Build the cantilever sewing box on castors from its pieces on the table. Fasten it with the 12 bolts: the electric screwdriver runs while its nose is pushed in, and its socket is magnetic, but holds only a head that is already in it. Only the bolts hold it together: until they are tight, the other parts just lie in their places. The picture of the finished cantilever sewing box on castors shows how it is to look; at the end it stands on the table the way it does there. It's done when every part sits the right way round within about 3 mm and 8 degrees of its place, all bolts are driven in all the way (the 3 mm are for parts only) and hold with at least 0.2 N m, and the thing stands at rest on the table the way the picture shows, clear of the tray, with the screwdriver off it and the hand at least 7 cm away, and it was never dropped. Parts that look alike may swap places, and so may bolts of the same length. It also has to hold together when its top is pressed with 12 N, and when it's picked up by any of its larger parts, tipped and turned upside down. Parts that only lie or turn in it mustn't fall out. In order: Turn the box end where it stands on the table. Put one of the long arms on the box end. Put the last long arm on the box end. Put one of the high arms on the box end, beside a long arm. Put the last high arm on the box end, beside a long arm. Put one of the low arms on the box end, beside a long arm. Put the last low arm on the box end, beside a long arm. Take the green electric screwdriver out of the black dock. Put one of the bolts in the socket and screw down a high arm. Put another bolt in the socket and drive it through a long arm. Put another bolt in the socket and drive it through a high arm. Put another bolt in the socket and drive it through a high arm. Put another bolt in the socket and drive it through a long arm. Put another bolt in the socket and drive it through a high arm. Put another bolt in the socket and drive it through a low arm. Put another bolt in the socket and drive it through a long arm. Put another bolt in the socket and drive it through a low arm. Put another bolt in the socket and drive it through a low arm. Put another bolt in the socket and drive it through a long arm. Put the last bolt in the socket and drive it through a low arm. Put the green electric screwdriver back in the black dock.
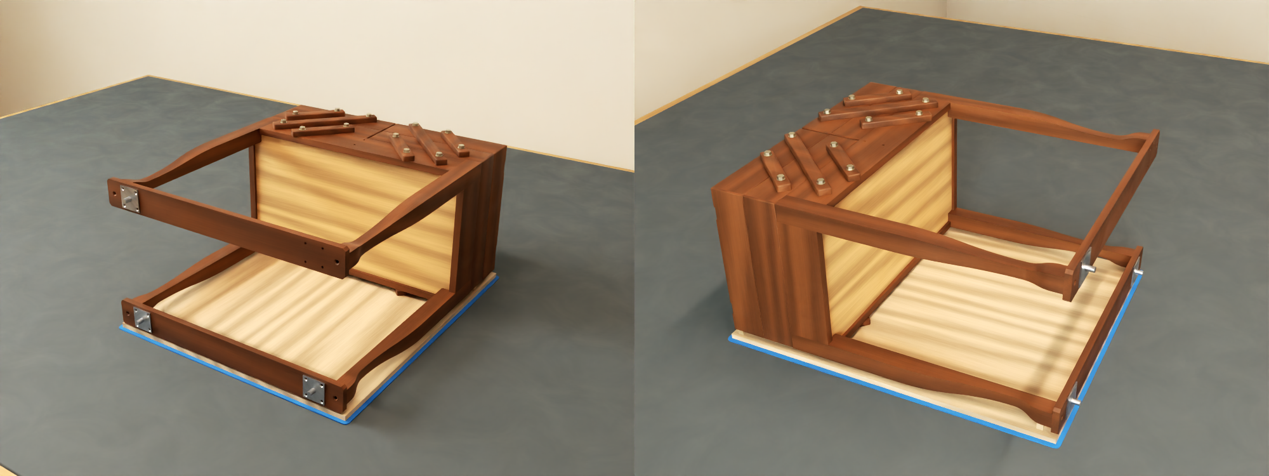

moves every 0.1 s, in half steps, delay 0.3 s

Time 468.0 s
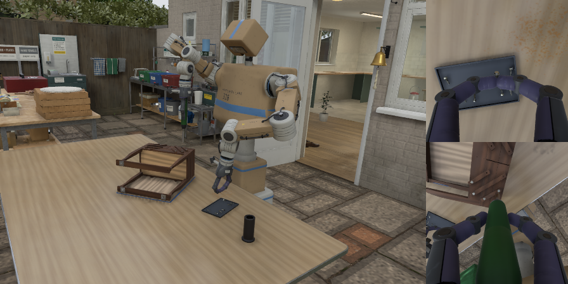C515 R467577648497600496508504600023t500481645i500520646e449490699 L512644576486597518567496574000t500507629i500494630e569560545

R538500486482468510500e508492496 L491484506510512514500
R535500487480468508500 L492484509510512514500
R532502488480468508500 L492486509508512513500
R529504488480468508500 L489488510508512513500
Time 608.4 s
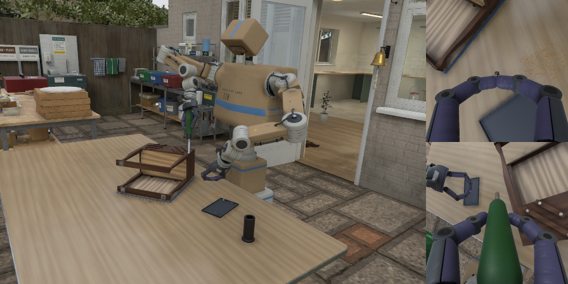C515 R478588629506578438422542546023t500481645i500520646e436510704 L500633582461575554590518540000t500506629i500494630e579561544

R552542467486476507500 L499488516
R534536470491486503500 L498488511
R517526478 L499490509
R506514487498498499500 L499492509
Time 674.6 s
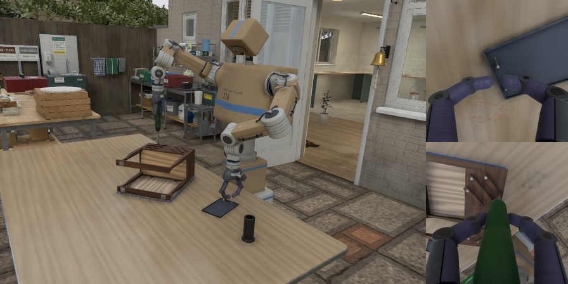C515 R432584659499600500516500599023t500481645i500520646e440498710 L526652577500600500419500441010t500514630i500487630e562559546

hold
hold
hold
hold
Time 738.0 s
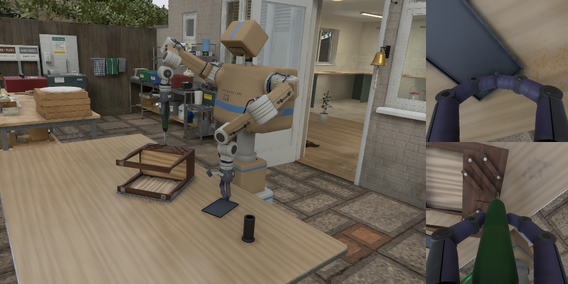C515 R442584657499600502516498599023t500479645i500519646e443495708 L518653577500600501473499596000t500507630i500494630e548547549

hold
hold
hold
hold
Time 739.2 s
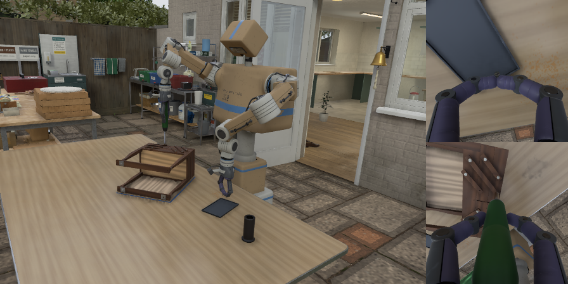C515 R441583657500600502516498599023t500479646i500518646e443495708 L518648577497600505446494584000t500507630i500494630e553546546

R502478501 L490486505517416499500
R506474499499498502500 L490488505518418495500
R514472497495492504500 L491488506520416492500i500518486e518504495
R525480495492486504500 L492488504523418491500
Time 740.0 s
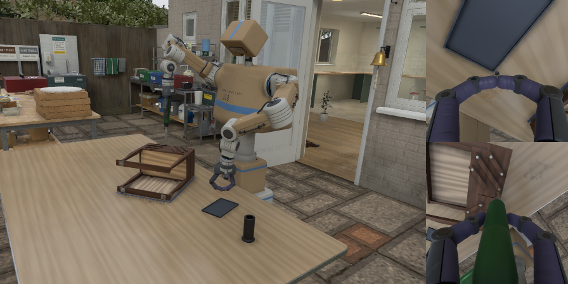C515 R446577655496600496508504600023t500479645i500519646e445491710 L514644579488597521403492478000t500507630i500494630e564549542

R553500482480468508500 L490488505525420483500
R550504482480468508500e499502504 L490486505528422483500
R548506481478466507500 L490486505529420481500e513506499
R545506482478468507500 L491486506529422481500
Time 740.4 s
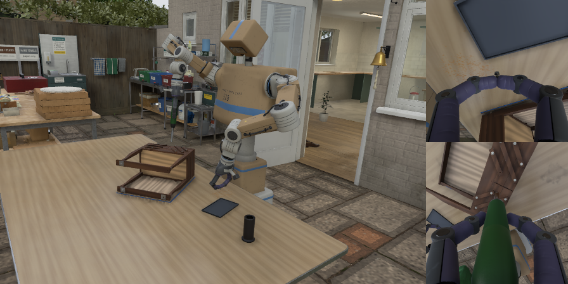C515 R456577651492598482486517598023t500479645i500519646e444491712 L511642580482594529431509428000t500507630i500494630e569551541

R545506482478468507500 L491486506530422479500t500490494
R543504482480468508500 L491488506531424478500
R543504482480466508500 L490488505534426474500
R539510480480468508500 L490488505535428473500
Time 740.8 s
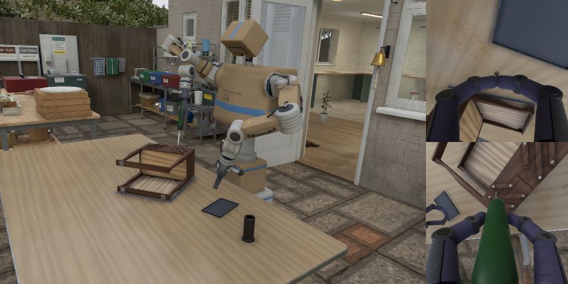C515 R465579646493594465463530588023t500479645i500519646e444492712 L509639581476590536483533407000t500507630i500494630e573553541

R536516481478468507500 L490488505535428473500
R535522480478468507500 L491488506536428471500
R536526478480468508500e479548484 L490486505536428471500
R536528474479468510500 L490486505540430469500e508508503
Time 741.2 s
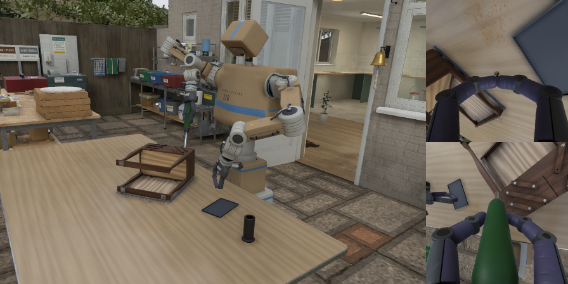C515 R474582641497587451441538572023t500479645i500519646e442496709 L506637582471585544538552424000t500507630i500494630e576556542

R540528469477466509500 L490488505541432467500
R542528461478466507500 L488486504540434464500
R544534455480468508500e482586476 L488488507541434463500
R546536449478468507500 L490486508541436463500
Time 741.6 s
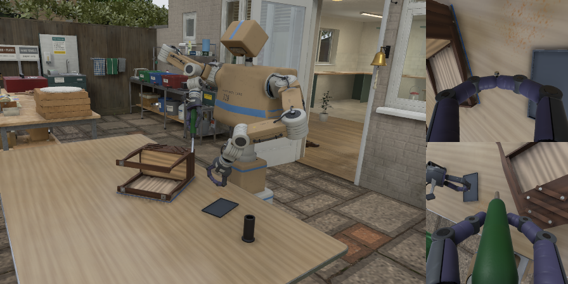C515 R481588634505579439425543550023t500479645i500519646e437507704 L504634583466579551578554469000t500507630i500494630e578558542

R543538449480470508500i500461478 L493488507539440466500
R535536454483476508500 L492488509533450471500
R527532458488482504500e503570488 L492486512526462479500
R517526470 L495484516513480487500e498502499
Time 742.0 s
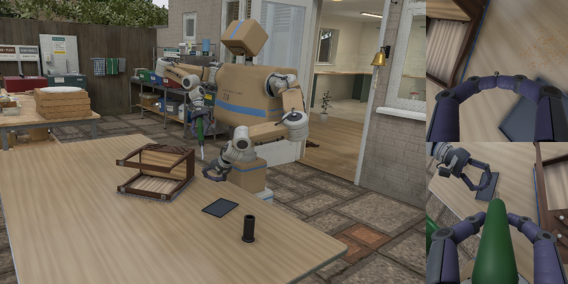C515 R491596623515571431413543525023t500479645i500519646e435526699 L501632584462573556592532522000t500507630i500494630e580561543

R508518481497498501500 L496484517
R503504492497500501500 L496486509500498500500
hold
R501496503
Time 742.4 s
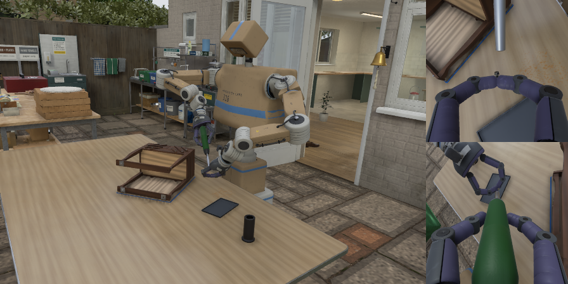C515 R495602616519567428411542516023t500479645i500519646e436536696 L500630586459571558589518541000t500507630i500494630e581562543

hold
hold
hold
hold
hold
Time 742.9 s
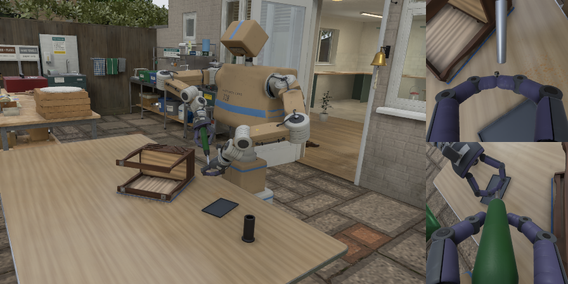C515 R495602615519567428411543516023t500479645i500519646e436537696 L500629586459570558589518542000t500507630i500494630e581562543

hold
L501496506
L503492509
L505490510
L507488512
L505490510
L503488509
L501488510i500518485
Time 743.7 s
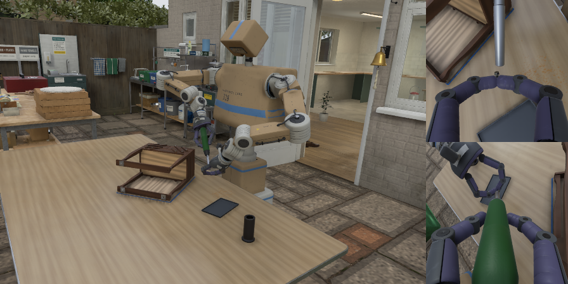C515 R495602615519567428411543516023t500479645i500519646e436537696 L500628587459571558589518542000t500507630i500494630e582561543

hold
L500494507t500491494
L500494507
hold
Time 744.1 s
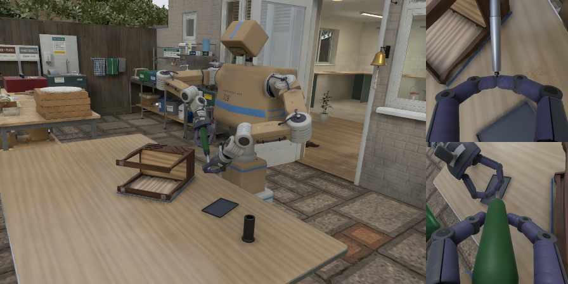C515 R495602615519567428411543516023t500479645i500519646e436537696 L501627589459571558589518542000t500507630i500494630e582561543

L498494506
hold
hold
hold
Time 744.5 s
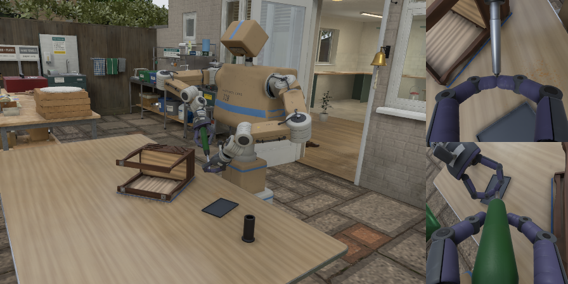C515 R495602616519567428411543516023t500479645i500519646e436537696 L501627589459571558589518542000t500507630i500494630e582561543

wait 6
R501498503501504496500
R501498503502510489500
R501498503505518482500
R502498501506524476500
R502498501506526473500
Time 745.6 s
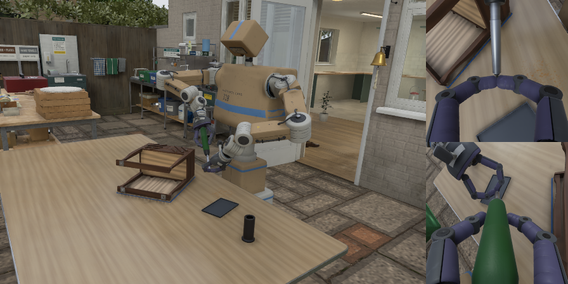C515 R495602616519567428412544518023t500479645i500519646e436538697 L501626589459571558589518542000t500507630i500494630e582561543

R502496501506526473500
R502496501507526471500
R502498501507526471500
R502498501507526471500
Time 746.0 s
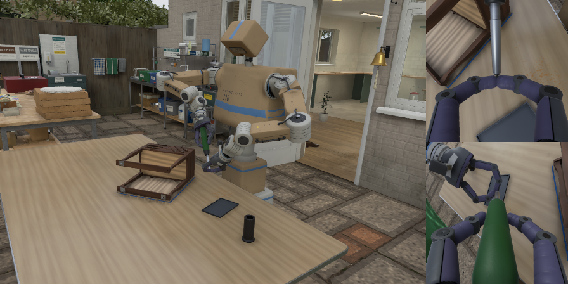C515 R495602616519566428425558533023t500479645i500519646e436539697 L500626589459570558589518542000t500507630i500494630e582561543

R502498501506526473500e501502498
R502496501506526473500
R502496501507528471500 Lt500491495
R502496501507528471500 L501494503
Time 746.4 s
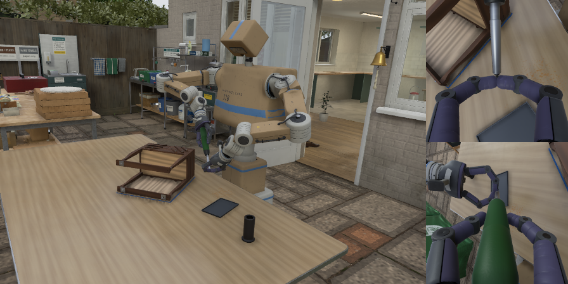C515 R495602616519566428446569548023t500480645i500519646e436540697 L501626589459571558589518542000t500507630i500494630e582561543

R502496501508526474500
R502496501508526474500
R502496501507526471500
R501496503507526471500
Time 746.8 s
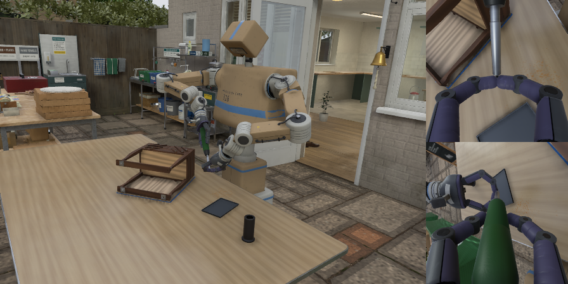C515 R495602615519566427471574560023t500480645i500519646e436541697 L500626590459570558589518541000t500507630i500494630e582561543

R499496504506526473500
R501496503506526473500
R501496503508526474500
R501496503508526474500
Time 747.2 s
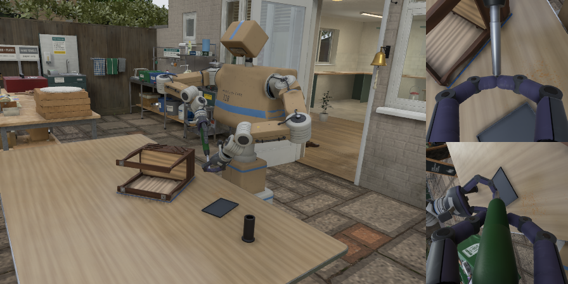C515 R495601615519566428498574567023t500480645i500519646e436543698 L500626589459570558589518541000t500507630i500494630e582561543

R502496501505522477500
R501496503504518483500
R499496504504510491500
R501496503501500503500
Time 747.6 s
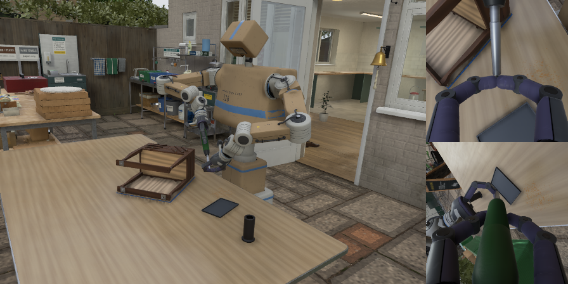C515 R495601615518566427524569569023t500480645i500519646e436544698 L500626589459570558589518541000t500507630i500494630e582561543

R501496503498490511500
R499498504496486514500 L501496506
R499498504497488512500
hold
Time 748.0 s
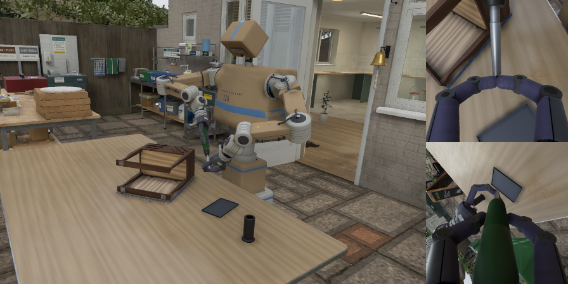C515 R495601615518567427530567568023t500480645i500519646e436544697 L500626589459570558589518542000t500506630i500494630e582561543

R502496501499498504500 L501494506
Li500519484
hold
hold
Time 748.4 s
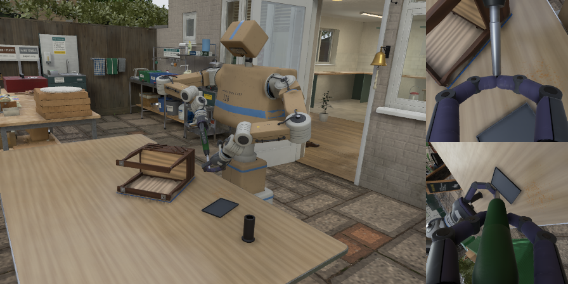C515 R495601615518566428521569569023t500480645i500519646e436544697 L500626590459571558589518542000t500506630i500494630e582561543

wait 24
L501498503
L503500499
L503500499
L503498499
hold
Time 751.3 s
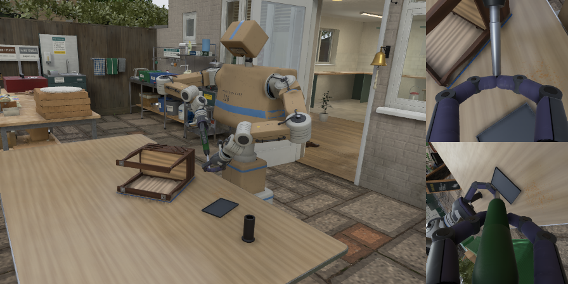C515 R495601615518567428520570569023t500480645i500519646e436544697 L500626590459570558589518542000t500506630i500494630e582561543

L501496503
hold
L499494504
L499494504
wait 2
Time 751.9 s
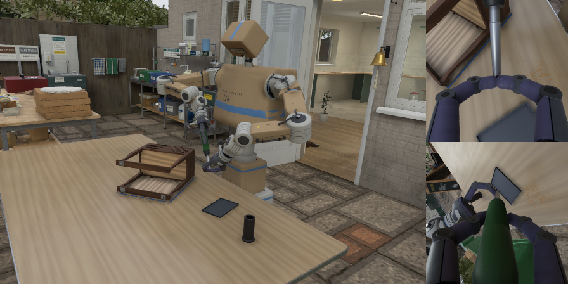C515 R495601615518567428520570569023t500480645i500519646e436544697 L501626589459571558589518542000t500506630i500494630e582561543

hold
hold
hold
hold
hold
hold
hold
hold
hold
Li500519483
hold
hold
hold
hold
hold
hold
hold
Lt500492496
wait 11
R501498503499496504500
R501498503498492511500
R501498503495484518500
R501498503494478524500
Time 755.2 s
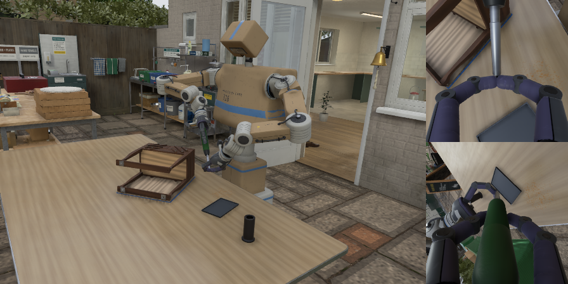C515 R495601615518566428520570569023t500480645i500519646e436544697 L500626590459570558589518542000t500507630i500494630e582561543

R501498503491476528500
R501498503491476528500e500490500
R501498503493474529500
R499496502493474529500
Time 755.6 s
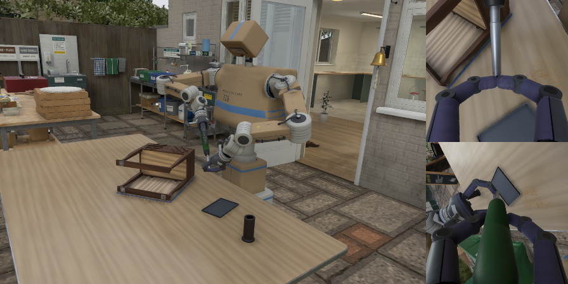C515 R495601615518566427501574568023t500480645i500519646e436543697 L500626590459570558589518542000t500507630i500494630e582561543

R501498503494476527500
R499498504491474528500
R501498503491474528500
R501498503491474528500
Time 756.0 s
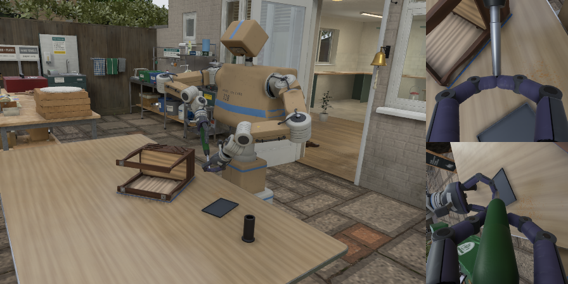C515 R495602615518566427474575561023t500480645i500519646e436541697 L500626590459570558589518542000t500507630i500494630e582561543

R501498503493476529500
R499498502493476529500
R501496503491474528500 L501498503t500489492i500515490
R499494504491474528500
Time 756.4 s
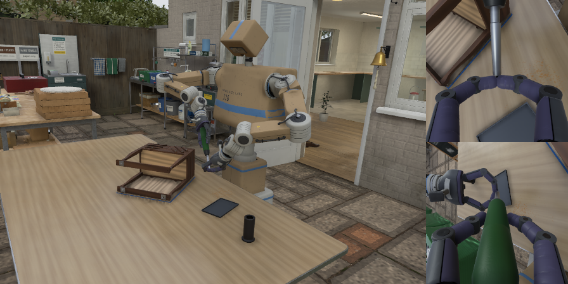C515 R495602615519566427449570550023t500480645i500519646e436540697 L500626590459570558589518542000t500507630i500495630e582561543

R501496503501504496500 Lt500491494
L501496503i500514491
R502496501502510489500 Lt500491494i500515490
R501496503 Li500516490
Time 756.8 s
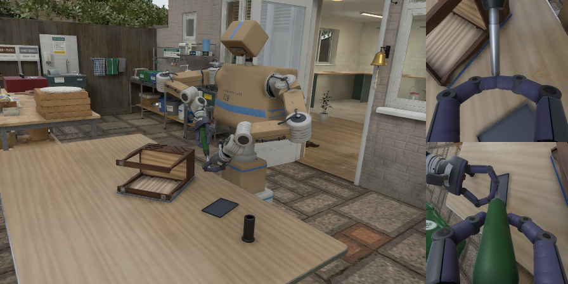C515 R495602615518566427429560537023t500480645i500519646e436540697 L500626590459570558589518542000t500505629i500496629e582561543

Lt500490493
Li500516489
hold
hold
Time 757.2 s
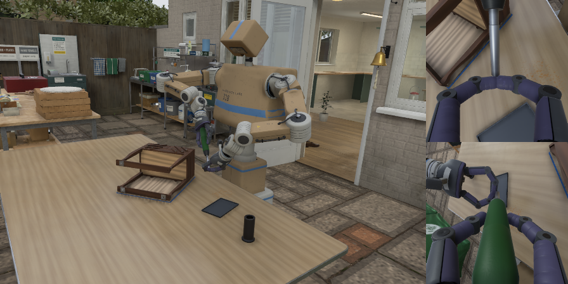C515 R495602615518566427437565543023t500480645i500519646e436540697 L500626590459570558589518542000t500505629i500496630e582561543

hold
hold
hold
Lt500490493
Lt500493495i500511492
Lt500501499i500501498
Lt500508501i500492501
Lt500508501i500491501
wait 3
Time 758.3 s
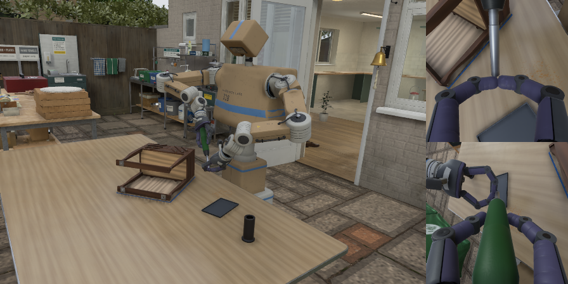C515 R495602615518566427437565543023t500480645i500519646e436540697 L500626590459570558589518542004t500512630i500491630e582561543

hold
R500494507 L503498499
R501490510 L503500495
R497486515 L504498491
R497480519 L503492488
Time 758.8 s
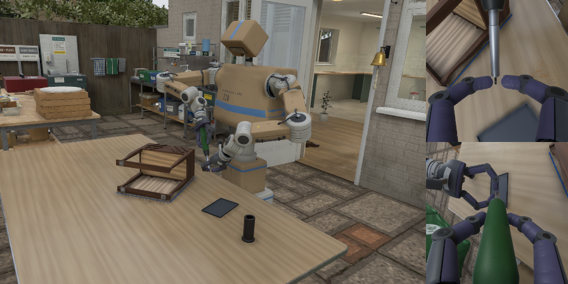C515 R495602615518566427437565543023t500480645i500519646e436540697 L501626589459570558589518542010t500514630i500487630e582561543

R491472528503502499500 L500480493
R486462532506506499500 L496470499
R479456532512514496500 L493460503
R475456527518518495500 L494456501
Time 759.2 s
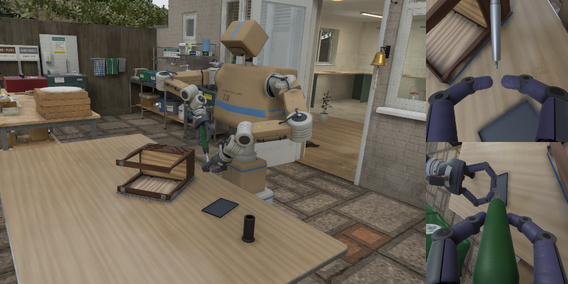C515 R494599619518566427438565544023t500480645i500519646e435537699 L501625587459570558589518542010t500514630i500487630e583560542

R467452524525524495500 L495454497
R462446525528528494500 L493454496
R460444529528530494500 L493456493
R460444529528528494500e525414516 L494456491
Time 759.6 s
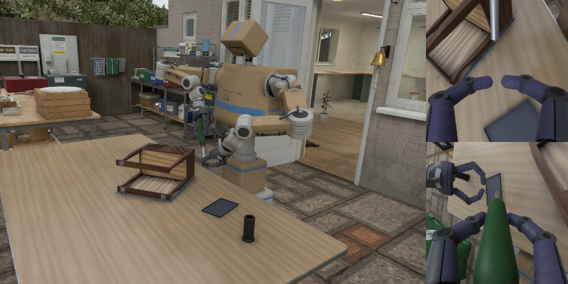C515 R488591624512574434446561558022t500480645i500519646e436520699 L500616587459570558589518542010t500514630i500487630e582557541

R455448525528530494500 L496454492
R454458523528528494500 L496456492
R451470520528528494500 L496456492
R449478519528528494500 L496454492
